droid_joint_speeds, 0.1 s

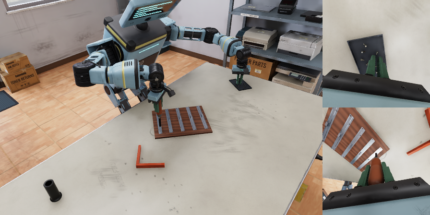R joints 138 53 -105 103 108 -86 30, 493 -272 176, -10 11 -99, 29 -95 -13, 31. L joints 105 53 -83 72 83 -83 141, 585 431 29, 0 0 -100, -85 -53 0, 8. Torso joints 363. Base. Camera 1162 -928 851, -57 58 -59, 74 67 -5

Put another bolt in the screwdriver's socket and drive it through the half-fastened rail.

[-0.03, 0.01, -0.03, 0.05, -0.09, 0.05, 0.16, 1.00, 0.00, 0.00, 0.00, 0.01, 0.00, 0.00, 0.00, 0.92, 0.000, 0.000, 0.000, 0.00]
